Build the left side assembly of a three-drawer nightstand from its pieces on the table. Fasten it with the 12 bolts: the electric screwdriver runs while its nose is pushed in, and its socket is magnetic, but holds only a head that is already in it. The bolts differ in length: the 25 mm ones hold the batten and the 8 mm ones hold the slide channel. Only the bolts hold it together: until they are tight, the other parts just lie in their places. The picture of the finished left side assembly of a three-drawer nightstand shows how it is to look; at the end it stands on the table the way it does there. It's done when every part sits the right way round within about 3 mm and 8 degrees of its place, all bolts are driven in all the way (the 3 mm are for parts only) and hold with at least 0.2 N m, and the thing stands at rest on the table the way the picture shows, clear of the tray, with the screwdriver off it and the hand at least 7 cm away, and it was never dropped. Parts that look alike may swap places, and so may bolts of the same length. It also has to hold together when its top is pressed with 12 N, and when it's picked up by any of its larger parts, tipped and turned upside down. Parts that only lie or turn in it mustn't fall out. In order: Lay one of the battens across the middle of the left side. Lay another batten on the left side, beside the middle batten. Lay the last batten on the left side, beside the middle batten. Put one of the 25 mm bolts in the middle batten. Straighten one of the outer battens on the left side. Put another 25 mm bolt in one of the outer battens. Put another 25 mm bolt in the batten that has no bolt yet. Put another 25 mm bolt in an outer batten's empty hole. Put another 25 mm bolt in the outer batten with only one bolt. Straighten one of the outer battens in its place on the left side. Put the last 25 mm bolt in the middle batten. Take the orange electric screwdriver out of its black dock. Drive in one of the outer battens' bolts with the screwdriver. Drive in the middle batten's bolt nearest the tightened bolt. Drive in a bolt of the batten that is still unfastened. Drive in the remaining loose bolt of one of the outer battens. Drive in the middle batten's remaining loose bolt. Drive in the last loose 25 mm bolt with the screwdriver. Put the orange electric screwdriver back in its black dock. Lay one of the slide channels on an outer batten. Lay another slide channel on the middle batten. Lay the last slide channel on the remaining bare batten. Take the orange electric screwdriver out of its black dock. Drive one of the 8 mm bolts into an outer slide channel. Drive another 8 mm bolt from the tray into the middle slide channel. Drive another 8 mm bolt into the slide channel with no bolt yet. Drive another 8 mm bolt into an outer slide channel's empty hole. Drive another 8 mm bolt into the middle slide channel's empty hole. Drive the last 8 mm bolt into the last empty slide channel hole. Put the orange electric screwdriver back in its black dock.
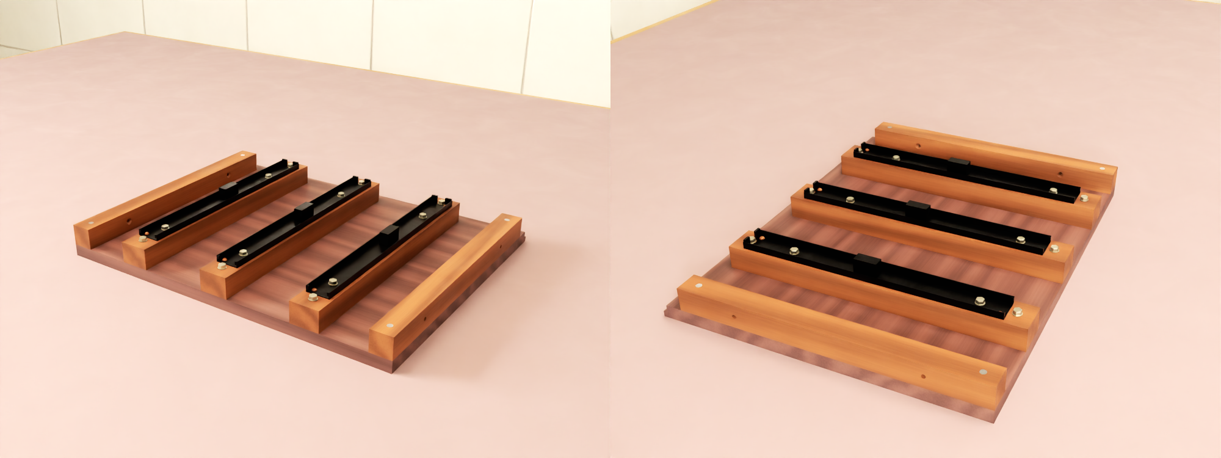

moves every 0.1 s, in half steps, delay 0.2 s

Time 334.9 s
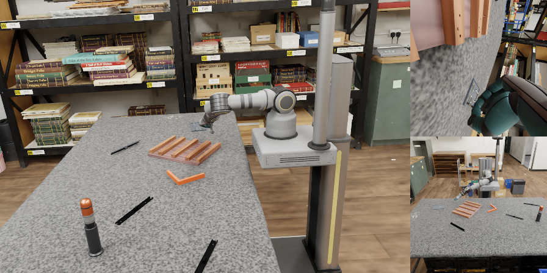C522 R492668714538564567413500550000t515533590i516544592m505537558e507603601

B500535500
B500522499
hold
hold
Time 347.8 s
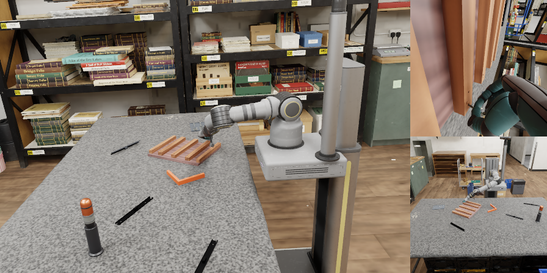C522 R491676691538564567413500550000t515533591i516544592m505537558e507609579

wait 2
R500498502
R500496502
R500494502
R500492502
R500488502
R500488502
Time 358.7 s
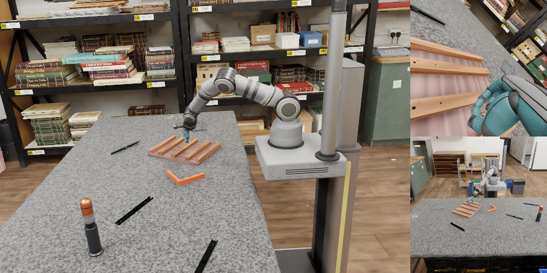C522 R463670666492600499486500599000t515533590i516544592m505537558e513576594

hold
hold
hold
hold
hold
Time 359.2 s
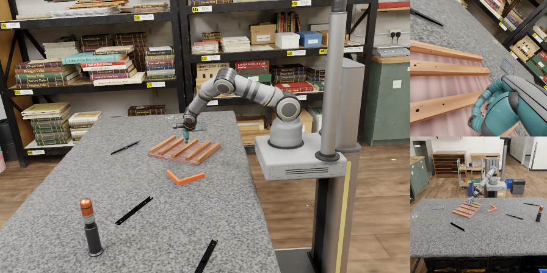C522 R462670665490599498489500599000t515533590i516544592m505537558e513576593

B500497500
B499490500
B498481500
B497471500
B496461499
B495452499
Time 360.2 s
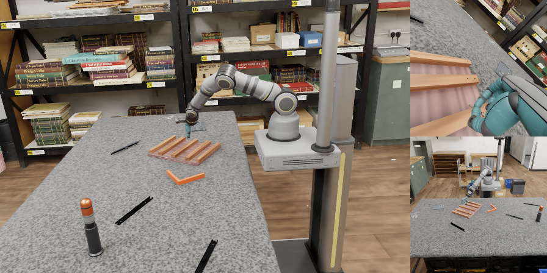C522 R465670688490599499489500599000t515533590i516544592m505537558e515576616

B493429499
B493428499
B493429499
B493432500
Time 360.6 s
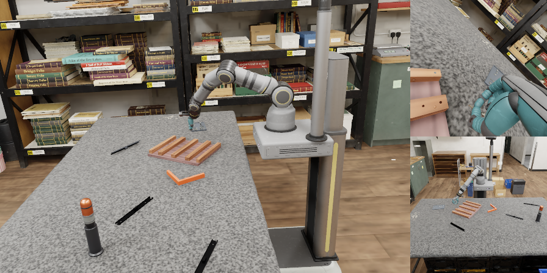C522 R467670717490599499489500599000t515533590i516544592m505537558e518576644

B494436500
B494441499
B495447499
B496455499
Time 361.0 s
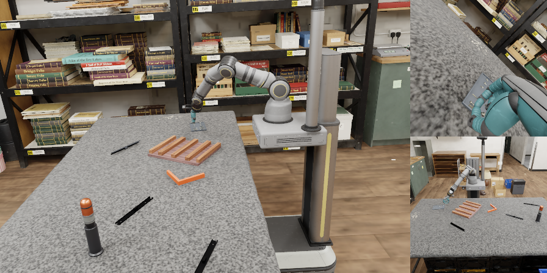C522 R470670745490599498489500599000t515533590i516544592m505537558e521576673

B497463500
B497473500
B498483500
B499493499
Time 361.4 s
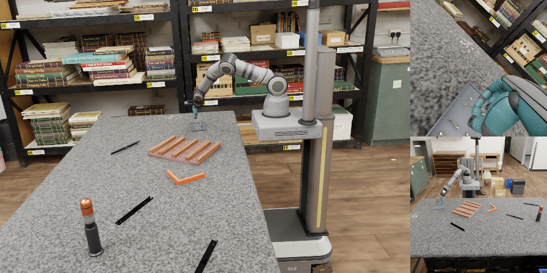C522 R472670765490599498489501599000t515533590i516544592m505537558e522576692

hold
hold
hold
hold
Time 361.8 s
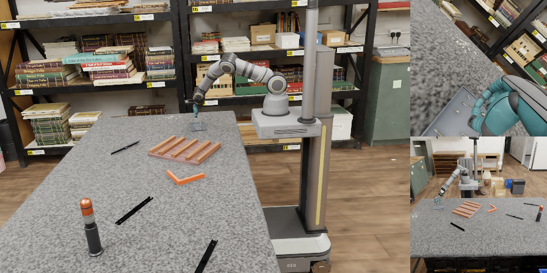C522 R473670770490599498490500599000t515533590i516544592m505537558e523576697

hold
hold
hold
hold
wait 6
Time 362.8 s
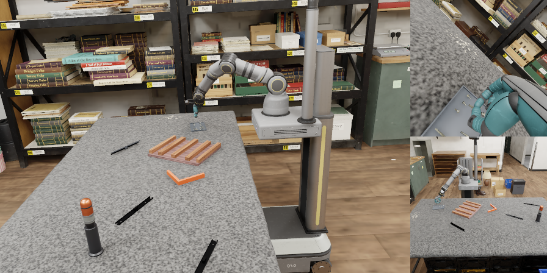C522 R473670770490599499490500599000t515533590i516544592m505537558e523576697

R500500500
R500504500
R502508500
R502518498
R504528498
R504540496
R504546496
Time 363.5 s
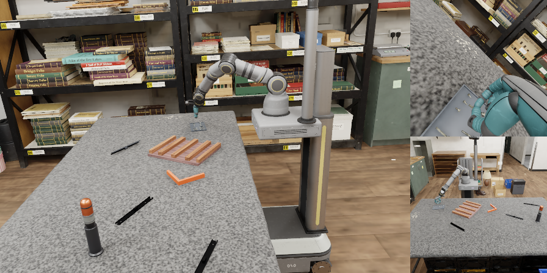C522 R473671769490599499490500599000t515533590i516544592m505537558e523577697

R503546494
R504542496
R504532496
R504522500
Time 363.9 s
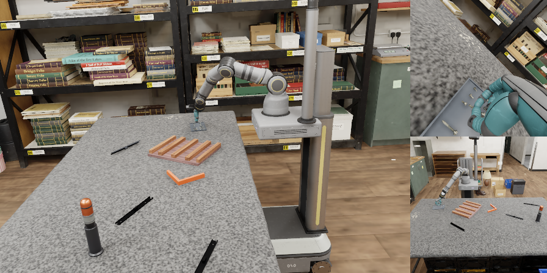C522 R474678769490600499490500599000t515533590i516544592m505537558e521581696

R502512500
hold
R500502500
hold
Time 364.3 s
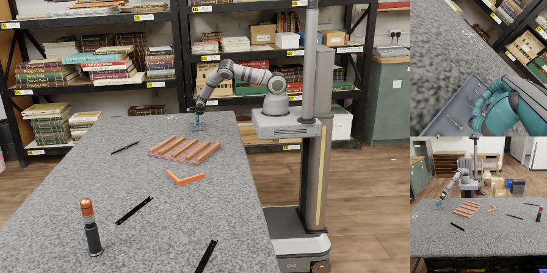C522 R474682768490599499490500599000t515533590i516544592m505537558e520584696

hold
hold
hold
Rt501502499
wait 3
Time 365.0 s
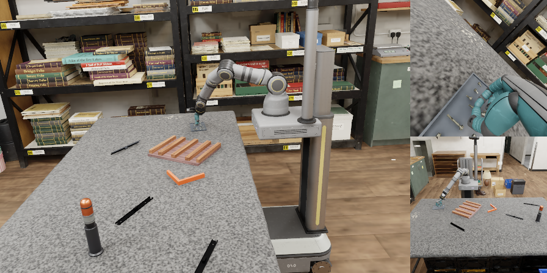C522 R474682768490599499490500599000t515533590i516544592m505537558e520585696

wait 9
R498502502
R496504502
R494508503
R494510501
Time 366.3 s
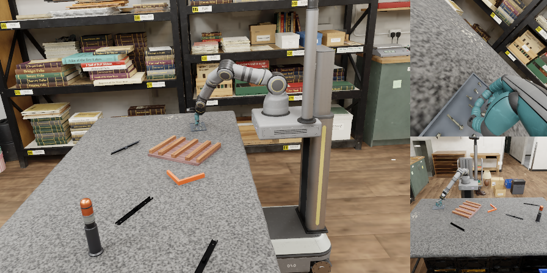C522 R474682768490599499490500599000t515533590i516544592m505537558e520585696

R494512501
R496512500502500500500
R498512500
R500510500t500502499
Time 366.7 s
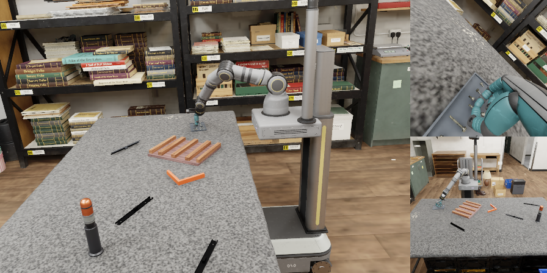C522 R473684769490600499490500599000t515533590i516544592m505537558e519586697

R500508500
R500506500
hold
R500504502
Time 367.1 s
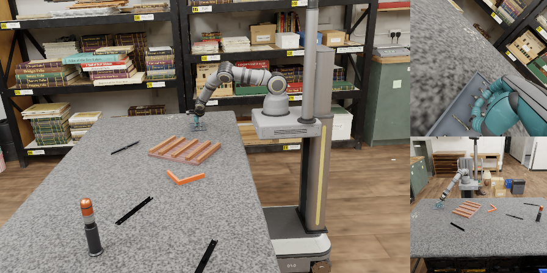C522 R473685769490600499490500599000t515533590i516544592m505537558e519588696

R500504502
R500506502
R500500500
hold
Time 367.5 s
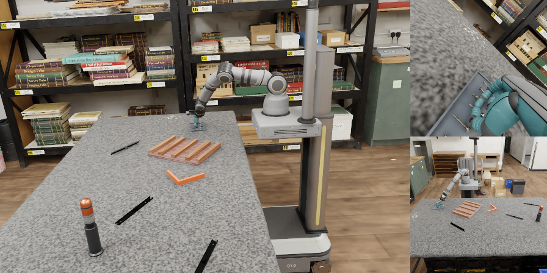C522 R473686769490600499490499599000t515533590i516544591m505537558e519589696

hold
hold
hold
hold
hold
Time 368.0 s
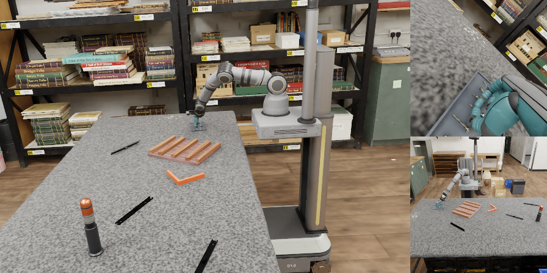C522 R473686769490600499490500599000t515533590i516544591m505537558e519589696

Rt500501500i500499500
Rt500500499i500499500
Rt500499500i500501500
Rt500498500i500502500
Rt500497500i500503500
Rt500496500i499505500
Rt500498500i499505500m500500502
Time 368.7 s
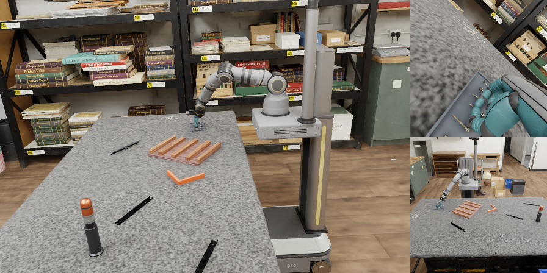C522 R473686769490600499490500599000t515531590i516545591m505537558e519589696

Rm500499503
hold
Rm500500502
hold
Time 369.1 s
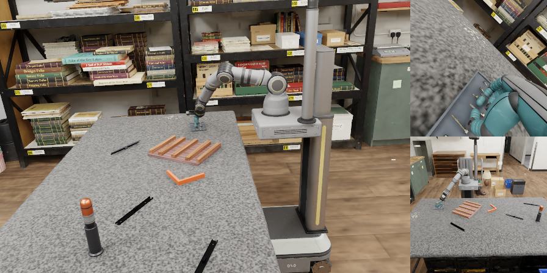C522 R473686769490600499490500599002t515529590i515550591m505536561e519589696

Rm500501501
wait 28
R500498500
R500496500
R500492500
R500480500
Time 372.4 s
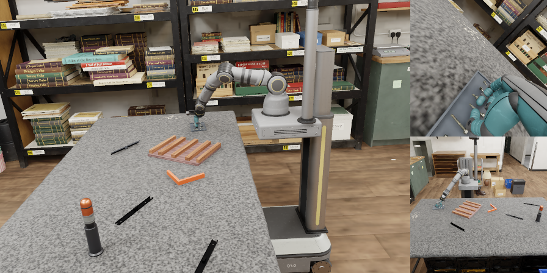C522 R473686769490600499490500599002t515529590i515550592m505537562e519589696

R500464500
R502444500500498500500
R506432501500496500500
R515430504498488500500
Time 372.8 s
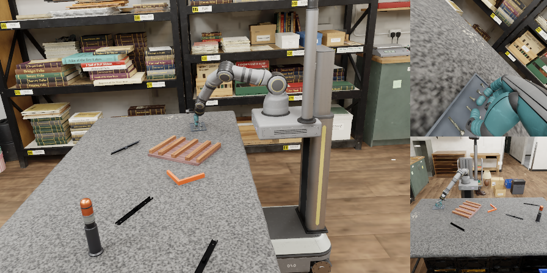C522 R473683769490600499490500599002t515529590i515550592m505537562e519587696

R523442507498482500500
R529474509498476500500
R529506509498476500500
R525538505500480500500
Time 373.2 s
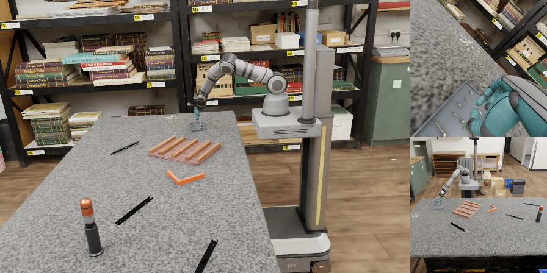C522 R475673769490599498483500599002t515529590i515550592m505537562e523577697

R517552504500486500500
R508552501
R504542500
R500526500
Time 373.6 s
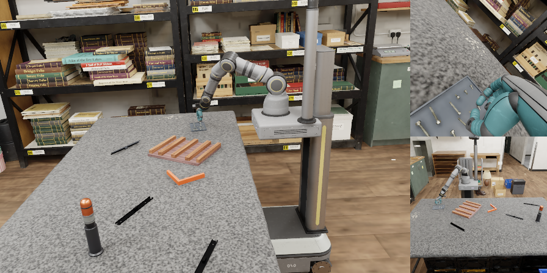C522 R479678770490599497473500596002t515529590i515550592m505537562e524575701

hold
hold
hold
hold
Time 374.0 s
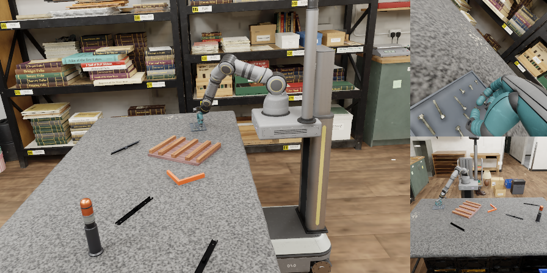C522 R479682770490599497472500596002t515529590i515550592m505537562e523579702

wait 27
R498500498
R496502498
R492504497500502500500
R488504497
R487506495500504500500
R485506496
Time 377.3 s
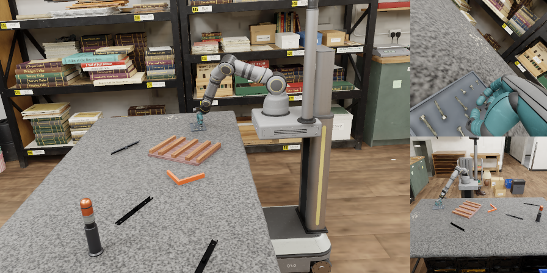C522 R478682770490599497472500596002t515529590i515550592m505537562e523580702

R486506498500504500500
R488506497
R490506497500504500500
R491508495
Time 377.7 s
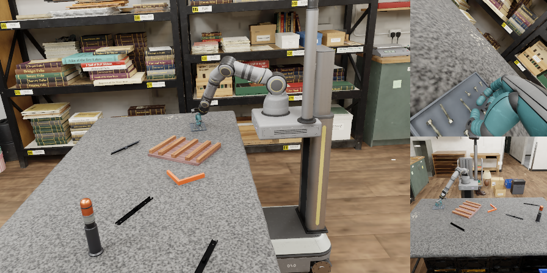C522 R476683769490599497474500597002t515529590i515550592m505537562e522581701

R494510497
R496512498
R498510498
R498508498
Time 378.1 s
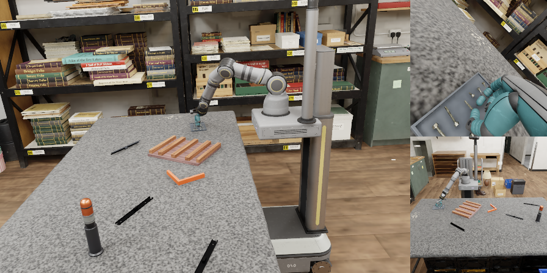C522 R475685769490599497476500597002t515529590i515550592m505537562e521583700

R500506500
R500506500
hold
R500504500
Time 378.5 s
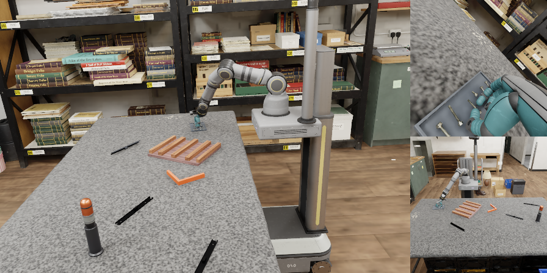C522 R474686768490599497476500597002t515529590i515550592m505537562e520585700

R500506500
hold
R500500500
Rt500499501i500501501
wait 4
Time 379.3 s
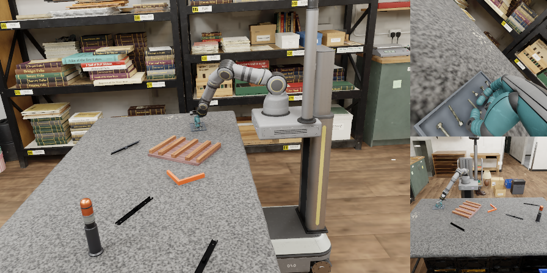C522 R475686769490599497476500597002t515529590i515550591m505537562e520585700

Rt499499501
Rt499504501i500495501
Rt500504500i500495500
Rt500504500i500495500
Rt501504500i501495500
Rt500503500
Rt500499499i500499499
